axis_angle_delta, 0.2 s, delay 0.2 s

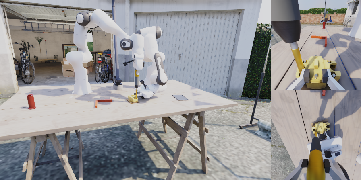R 449 43 245, -1 -1 -100, -99 17 1, 31. L 415 55 57, 9 -98 -16, -100 -9 0, 24. Camera 1570 -379 448, -90 33 -28, 34 94 2

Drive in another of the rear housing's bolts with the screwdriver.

right position: 0.0 0.2 0.9; rotation: 0.54 -0.79 0.29 0.2; gripper: 0.0
left position: -0.1 0.1 -0.5; rotation: 0.97 0.25 0.07 0.7
